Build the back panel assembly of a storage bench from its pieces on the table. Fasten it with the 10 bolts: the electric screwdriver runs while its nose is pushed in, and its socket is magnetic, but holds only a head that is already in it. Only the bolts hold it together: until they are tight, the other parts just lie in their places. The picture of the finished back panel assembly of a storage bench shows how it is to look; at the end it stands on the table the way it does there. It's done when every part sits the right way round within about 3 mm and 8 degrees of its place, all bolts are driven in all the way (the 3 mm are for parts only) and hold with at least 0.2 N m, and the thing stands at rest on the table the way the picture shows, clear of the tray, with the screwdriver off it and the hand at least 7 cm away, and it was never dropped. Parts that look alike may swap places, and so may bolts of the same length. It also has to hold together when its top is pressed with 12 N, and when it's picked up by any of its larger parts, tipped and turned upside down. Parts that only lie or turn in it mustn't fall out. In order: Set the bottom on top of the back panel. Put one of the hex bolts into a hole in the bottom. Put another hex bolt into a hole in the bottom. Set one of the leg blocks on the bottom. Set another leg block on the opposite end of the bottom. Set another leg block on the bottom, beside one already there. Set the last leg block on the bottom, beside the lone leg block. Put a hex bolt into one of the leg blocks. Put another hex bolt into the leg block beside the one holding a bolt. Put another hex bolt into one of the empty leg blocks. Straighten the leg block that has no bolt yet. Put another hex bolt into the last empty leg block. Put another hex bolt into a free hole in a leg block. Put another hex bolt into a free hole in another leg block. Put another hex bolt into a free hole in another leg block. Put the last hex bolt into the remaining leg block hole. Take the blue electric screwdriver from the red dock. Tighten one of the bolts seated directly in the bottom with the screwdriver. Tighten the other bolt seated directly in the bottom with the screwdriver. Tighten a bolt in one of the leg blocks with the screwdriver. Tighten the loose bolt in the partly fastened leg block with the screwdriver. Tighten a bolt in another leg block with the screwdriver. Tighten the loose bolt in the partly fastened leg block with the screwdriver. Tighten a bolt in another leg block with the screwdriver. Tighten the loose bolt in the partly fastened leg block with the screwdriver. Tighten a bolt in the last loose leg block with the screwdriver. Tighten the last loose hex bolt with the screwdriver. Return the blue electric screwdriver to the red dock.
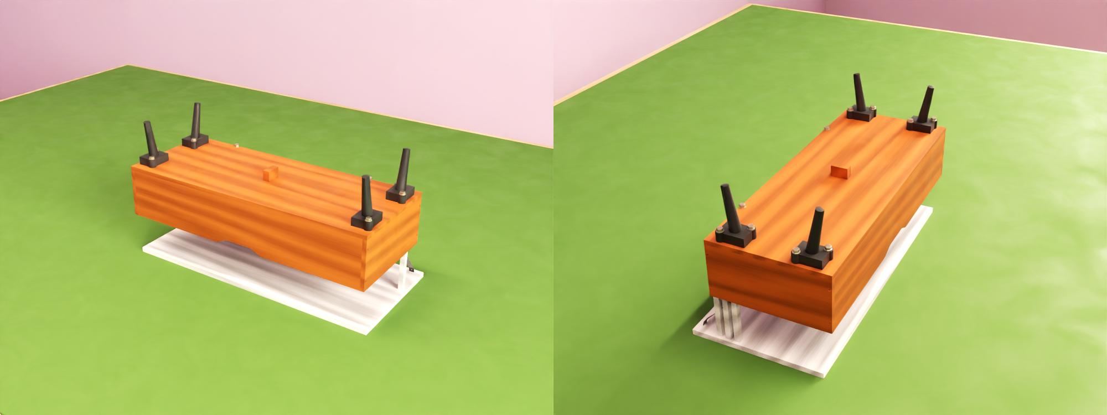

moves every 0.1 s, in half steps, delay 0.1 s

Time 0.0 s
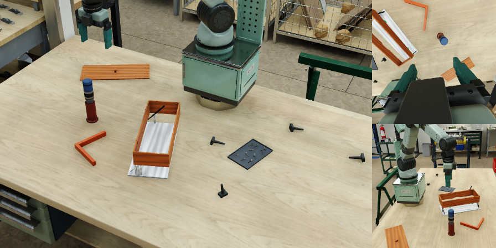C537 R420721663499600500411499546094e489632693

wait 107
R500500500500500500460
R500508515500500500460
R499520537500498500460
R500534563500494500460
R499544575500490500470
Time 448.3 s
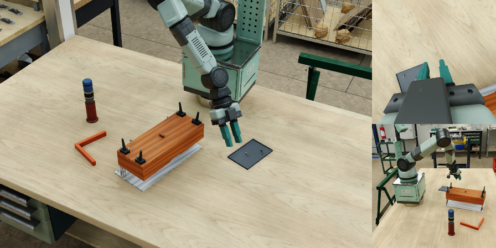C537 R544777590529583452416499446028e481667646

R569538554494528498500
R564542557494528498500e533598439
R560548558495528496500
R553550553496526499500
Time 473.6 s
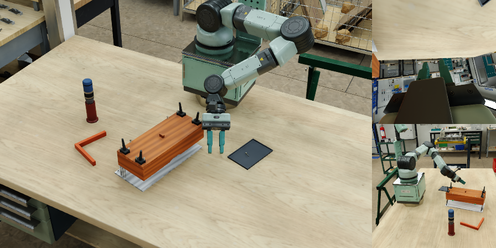C537 R528782584502564423600502504028e595704648

R563526546490466497500
R568530554489464497500
R570534560487466494500
R568538564487470494500
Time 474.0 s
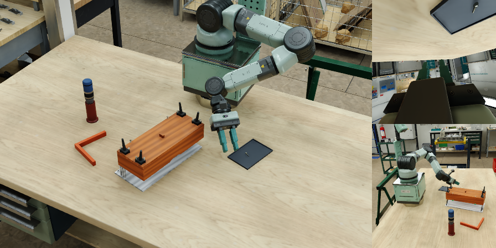C537 R542788595524557421596501529028e599715652

R563536563486476492500
R550532557488482492500
R538528549490488493500
R526524537491492495500
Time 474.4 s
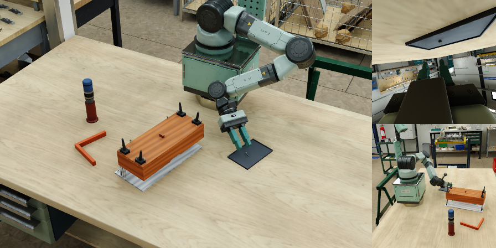C537 R554795608539548421590500544028e603727658

R518518524493496496500
R509510511
hold
R500500500
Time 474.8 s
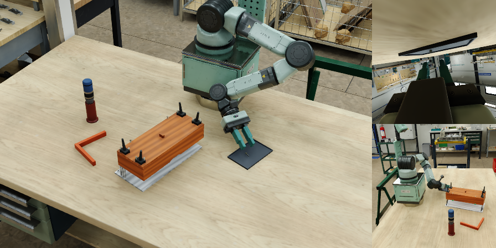C537 R557798612542544420589500546028e603731661

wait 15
R500502500500498500483
R498508499
R498516499500500500500
R500518500
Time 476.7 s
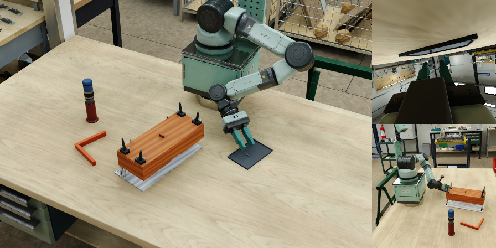C537 R557799612542544421588500547022e603732661

R500518500
R499516502
R499512502
R500508500
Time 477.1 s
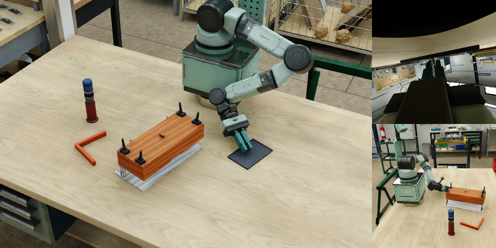C537 R557802612542544421588500547011e602735661

R501508498
R501508498
R500508500
hold
